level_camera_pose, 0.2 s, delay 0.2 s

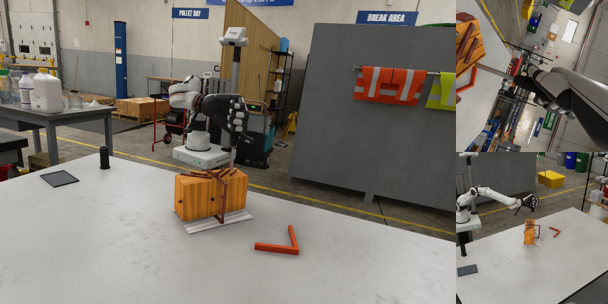R 71 182 799, 44 28 -85, 90 -9 43, 0, tips 92 136 113, 31 50 89, 8 54 78, -17 56 79, -41 61 67. Base. Camera 503, 3 30 95, 100 -10 0
R518545450544528415590491543000t500500500i500500500m500500500r500500500l500500500 B500500500

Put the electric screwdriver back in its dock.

R516544450544528415590491543000t500500501i500501498m500502500r500502497
